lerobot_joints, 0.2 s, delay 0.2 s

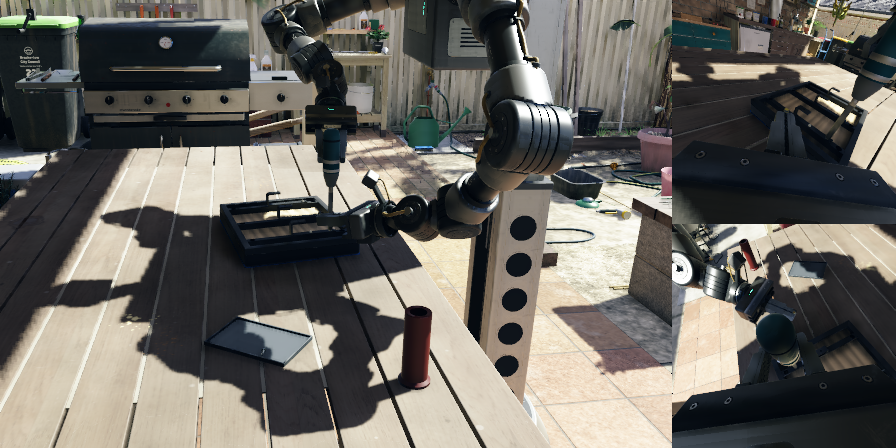R joints 71 11 -111 118 -18 -32 -102, 323 129 212, 3 77 -64, 100 -3 0, 36. L joints -2 57 -77 108 43 9 -147, 343 245 111, 79 -57 -21, -59 -81 1, 2. Torso joints 853. Base. Camera 407 1458 543, -7 -94 -34, -100 7 2
{"right_j1.pos": 70.5, "right_j2.pos": 11.1, "right_j3.pos": -111.1, "right_j4.pos": 118.2, "right_j5.pos": -18.5, "right_j6.pos": -32.0, "right_j7.pos": -102.4, "right_grip.pos": 33, "left_j1.pos": -1.9, "left_j2.pos": 56.8, "left_j3.pos": -77.1, "left_j4.pos": 108.5, "left_j5.pos": 43.1, "left_j6.pos": 9.3, "left_j7.pos": -146.9, "left_grip.pos": 2, "t1.pos": 853.4, "forward.pos": 0.0, "left.pos": 0.0, "turn_left.pos": 0.0}

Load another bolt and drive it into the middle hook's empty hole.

{"right_j1.pos": 69.7, "right_j2.pos": 11.2, "right_j3.pos": -111.3, "right_j4.pos": 117.8, "right_j5.pos": -17.9, "right_j6.pos": -32.4, "right_j7.pos": -103.1, "right_grip.pos": 24, "left_j1.pos": -1.8, "left_j2.pos": 56.9, "left_j3.pos": -77.1, "left_j4.pos": 108.4, "left_j5.pos": 43.1, "left_j6.pos": 9.3, "left_j7.pos": -146.9, "left_grip.pos": 4, "t1.pos": 853.3, "forward.pos": 0.0, "left.pos": 0.1, "turn_left.pos": 0.0}
